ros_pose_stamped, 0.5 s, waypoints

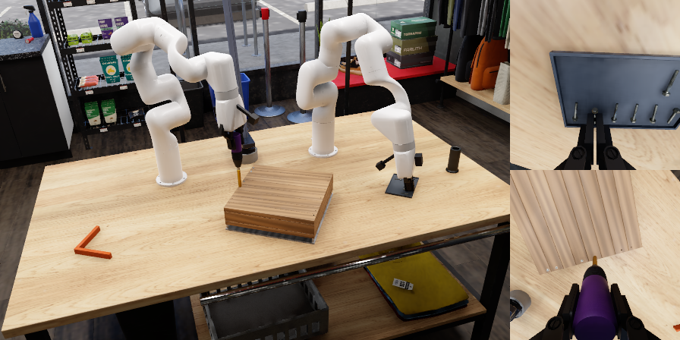R 364 -111 275, 9 7 -99, 64 -77 0, 36. L 476 495 33, 13 16 -98, -77 63 0, 2. Camera 1753 -376 946, -85 20 -49, 26 96 -6
right_pose: {position: {x: 0.3643, y: -0.1115, z: 0.2752}, orientation: {x: -0.939, y: -0.339, z: -0.053, w: 0.018}}
right_gripper: {position: 0.0363}
left_pose: {position: {x: 0.4755, y: 0.4949, z: 0.0332}, orientation: {x: -0.426, y: 0.899, z: 0.045, w: 0.095}}
left_gripper: {position: 0.0025}

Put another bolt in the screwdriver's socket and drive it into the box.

right_pose: {position: {x: 0.3643, y: -0.1115, z: 0.3032}, orientation: {x: -0.939, y: -0.340, z: -0.049, w: 0.017}}
right_gripper: {position: 0.0000}
left_pose: {position: {x: 0.4755, y: 0.4948, z: 0.0312}, orientation: {x: -0.418, y: 0.902, z: 0.044, w: 0.095}}
left_gripper: {position: 0.0000}
